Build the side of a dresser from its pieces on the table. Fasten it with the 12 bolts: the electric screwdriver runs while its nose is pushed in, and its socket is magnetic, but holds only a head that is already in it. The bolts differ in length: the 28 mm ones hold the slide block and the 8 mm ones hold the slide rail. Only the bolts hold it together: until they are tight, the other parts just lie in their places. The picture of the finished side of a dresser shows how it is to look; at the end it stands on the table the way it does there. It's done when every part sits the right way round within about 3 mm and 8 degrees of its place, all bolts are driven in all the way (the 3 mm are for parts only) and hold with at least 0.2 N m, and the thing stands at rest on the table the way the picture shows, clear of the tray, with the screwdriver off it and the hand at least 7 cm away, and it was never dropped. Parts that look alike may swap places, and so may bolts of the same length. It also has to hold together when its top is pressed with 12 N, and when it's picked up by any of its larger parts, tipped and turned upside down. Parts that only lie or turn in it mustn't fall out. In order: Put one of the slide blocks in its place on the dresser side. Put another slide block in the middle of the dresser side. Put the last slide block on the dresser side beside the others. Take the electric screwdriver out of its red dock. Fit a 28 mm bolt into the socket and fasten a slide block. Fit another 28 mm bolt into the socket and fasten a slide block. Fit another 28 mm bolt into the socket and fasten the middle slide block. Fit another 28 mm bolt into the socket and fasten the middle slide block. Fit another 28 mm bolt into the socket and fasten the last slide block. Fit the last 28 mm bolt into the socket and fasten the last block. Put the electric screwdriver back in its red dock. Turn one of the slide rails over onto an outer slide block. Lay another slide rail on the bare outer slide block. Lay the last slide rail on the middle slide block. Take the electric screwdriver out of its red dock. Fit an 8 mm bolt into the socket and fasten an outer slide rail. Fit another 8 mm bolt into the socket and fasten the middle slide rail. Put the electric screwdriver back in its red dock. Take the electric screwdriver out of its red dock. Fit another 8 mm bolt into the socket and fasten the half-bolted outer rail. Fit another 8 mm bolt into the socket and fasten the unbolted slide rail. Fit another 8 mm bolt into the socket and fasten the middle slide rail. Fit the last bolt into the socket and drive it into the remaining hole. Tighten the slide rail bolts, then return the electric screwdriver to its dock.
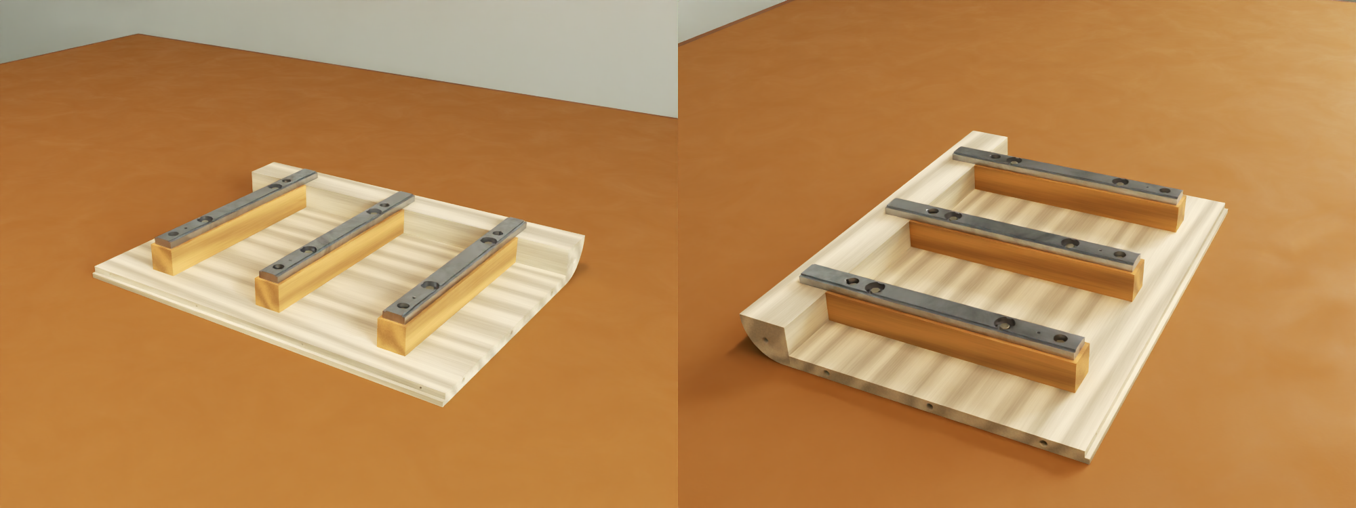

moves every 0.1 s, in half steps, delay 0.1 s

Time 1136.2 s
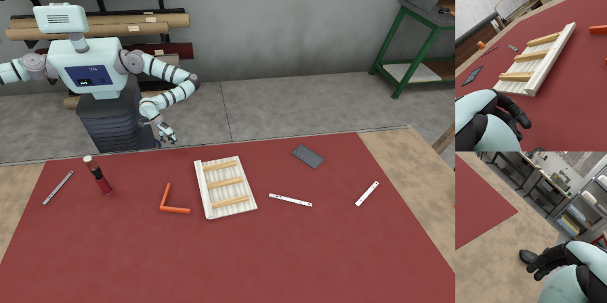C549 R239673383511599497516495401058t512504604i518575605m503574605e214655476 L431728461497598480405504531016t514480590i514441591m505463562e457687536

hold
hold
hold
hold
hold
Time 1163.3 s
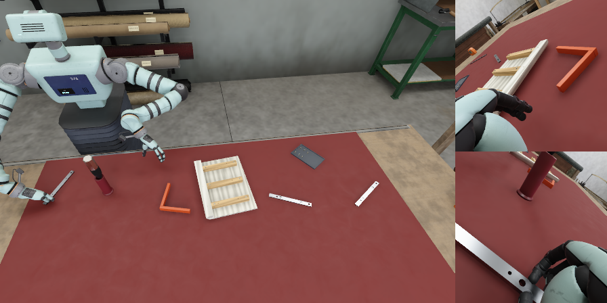C549 R306748390507598517597497474005t515527590i516552591m505538553e235701444 L416728438497598480405504532081t513511603i520411604m505411605e443687513

R514470504484490502500
R519464506481484503500 L497494501t500497501i500506501m500503500
R527462508480480504500 L495488502497502501500t500492501i500512501m500509500
R532464508479478504500 L490484502495506502500t500489501i500514501m500512500
R531464510478476501500 L479482504492512503500t500488500i500512500m500512500
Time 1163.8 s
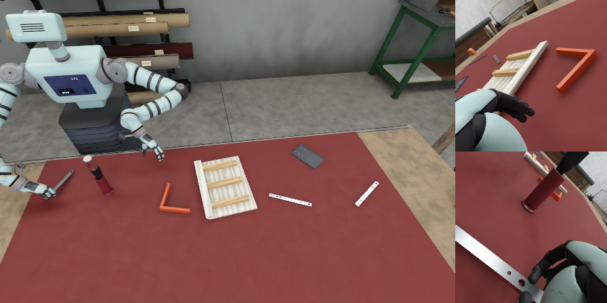C549 R312740391503600501599497488005t515527590i516552591m505538553e234698443 L416727438496598478406504533074t513505605i520420605m505417605e443686513

R529466509478476501500 L464482501487516505500t500489500i500512500m500512500
R529466513478478499500 L454486499481522509500t500488500i500511500m500512500
R528466517478478499500 L451490497479526512500t500488500i500505500m500511500
R526466520479476497500 L449492497479526512500t500495500i500504500m500505500
R525468522477476496500 L447496496478528514500t500496500m500504500
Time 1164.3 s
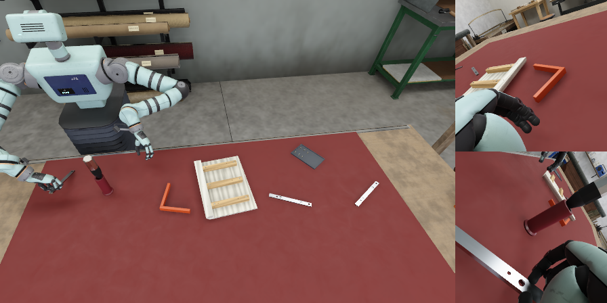C549 R320731393504598481599498510005t515527590i516552591m505538553e237696441 L405723437484593466413503550040t513488605i520435605m505435605e443687518

R522470523477478496500 L446496493478528514500t500501500i500501500m500501500
R520472524478478495500 L448496494480528515500t500496499i500502499m500503499
R519472526479476493500 L447498496481528518500t500490499i500505499m500505499
R518472528479476493500 L446498498483526519500t501486498i499507499m500507498
R515472531479478493500 L445498495482526520500t501488498
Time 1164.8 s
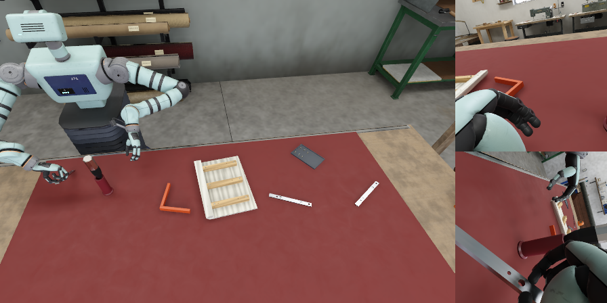C549 R327723399515591463594498533005t515527590i516552591m505538553e237697441 L390723435461581457429503570029t513481604i520440605m505440605e443691524

R511474534480478491500 L444498492482528520500t499505501i500497501m501496501e494514508
R507476534481476489500 L444496492484528521500
R503478532481476489500 L445496495486528522500
R502478534481476489500 L446494493488528521500t500504500
R500478533482476487500 L446494493487526523500
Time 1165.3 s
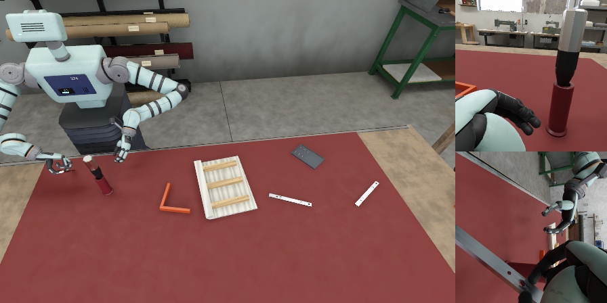C549 R330717407532581451585498553005t515527590i516552591m505538553e234699443 L374722434436565460448502586032t512483605i520438606m506437605e441695526

R497478531484478486500 L447496491489526524500
R494482532484478486500 L449496490491528525500
R490484531482476485500 L449498490491528525500
R488486532483476484500 L446498493493526525500
R486488531485478484500 L443496494496526524500
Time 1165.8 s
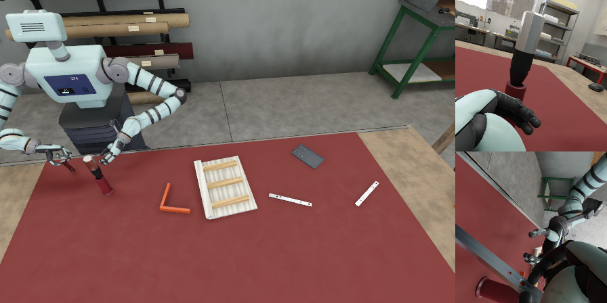C549 R330712415553567448571499570005t515527590i516552591m505538553e229703448 L359721432415546474472501596034t513484604i520438606m506437605e439700522

R484488530485478484500i501493496 L444494492496528524500
R484488530486476483500 L445496491496528524500
R485488528489476482500 L448498490497526525500
R482488525489476482500i501492496 L448498490500526524500
R478488521489476480500 L448498490502526525500
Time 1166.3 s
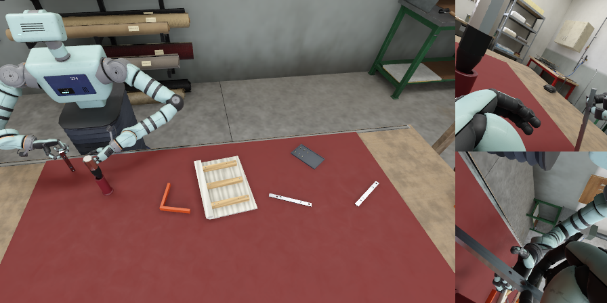C549 R327708423573550454554499584004t515528589i516551591m505538553e224709454 L343720430403523496496501600034t513484604i520438606m506437605e436699508

R475492517489476480500 L448498490502526525500
R473494516489478480500t500506499 L449498490504526521500
R472494518491478481500 L455498493503522517500
R472494518491478481500 L465498495503514512500
R476490513493480481500t500506498 L481498498501508507500
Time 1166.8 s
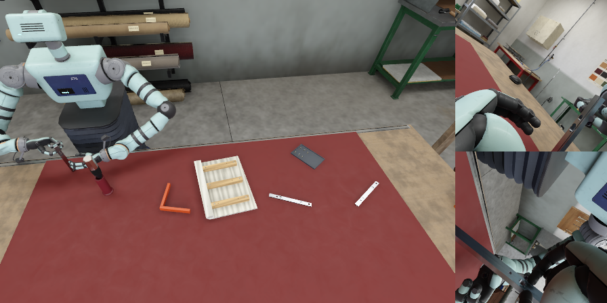C549 R320706429590530467534500594004t515528590i516551592m505538553e221714462 L330720428402503519519500598034t513484604i520438606m506437605e430695488

R482484511496484485500i501492495 L493498501501504503500
R490484508497490492500
R495486506499494497500 L499498502
R497490503
hold
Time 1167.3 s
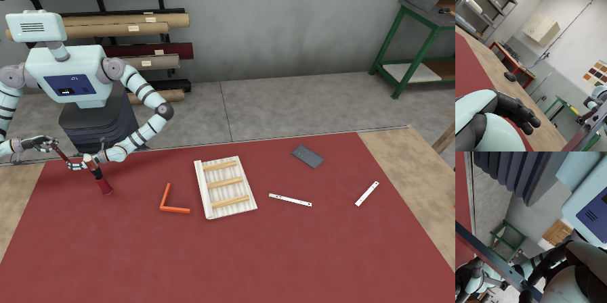C549 R317703431595520477524500597004t515528590i515551592m505538553e220715463 L329720427402501521521500598034t513484604i520438606m506437605e428695485

R499496502
hold
hold
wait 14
Ri502492494
Rt500505498
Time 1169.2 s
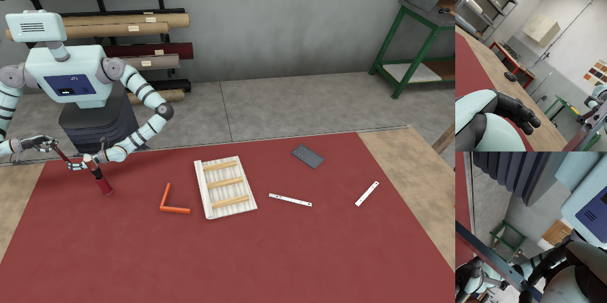C549 R317703431595521477524500597004t515528590i515551592m505538553e220715463 L329720427402501521521500598034t513484604i520438606m506437605e428695485

hold
L492496503500504500500
Ri501492495 L484496506503510499500
L473498506505520498500
L464498506505526498500
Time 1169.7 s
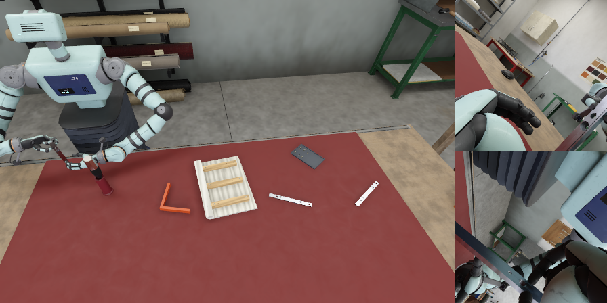C549 R317703431595521477524500597004t515528590i516551591m505538553e220715463 L327720428403501525525499597034t513484604i520438606m506437605e427694482

L460496511505528498500
L462496511506528496500
L472494509504522495500
L481494507502514496500
L491496505
